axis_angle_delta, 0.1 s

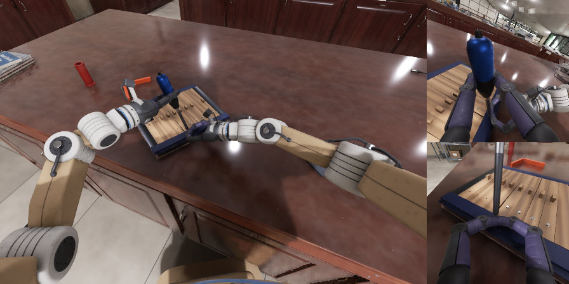R 583 12 30, 51 76 -41, 83 -56 0, 0, tips 0 -4 130, 0 4 130. L 599 35 182, 66 -74 -12, -65 -65 40, 15, tips 0 -8 150, 0 -40 157. Base. Head -8 50. Camera 105 -11 534, 63 -9 -77, -14 -99 0

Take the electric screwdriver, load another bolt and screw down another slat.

right position: 0.0 0.0 0.0; thumb: 0.0 0.7 -0.5; index: 0.0 -1.2 -0.9
left position: -0.1 0.0 0.0; rotation: 0.81 -0.59 0.03 0.1; gripper: 0.0; thumb: 0.2 -5.0 -4.2; index: -0.2 6.6 -1.9
base: 0.0 0.0 0.0
head: 0.1 0.0
